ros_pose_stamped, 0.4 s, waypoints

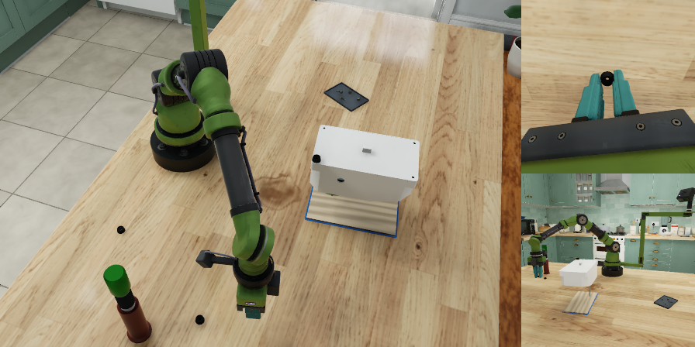R 346 -397 65, 0 0 -100, -24 97 0, 18. Camera 497 -789 904, -22 63 -74, 94 34 0
pose: {position: {x: 0.3461, y: -0.3970, z: 0.0648}, orientation: {x: 0.122, y: -0.993, z: 0.000, w: 0.000}}
gripper: {position: 0.0176}

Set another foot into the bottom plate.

pose: {position: {x: 0.3481, y: -0.2533, z: 0.1448}, orientation: {x: 0.075, y: -0.997, z: -0.001, w: 0.003}}
gripper: {position: 0.0117}
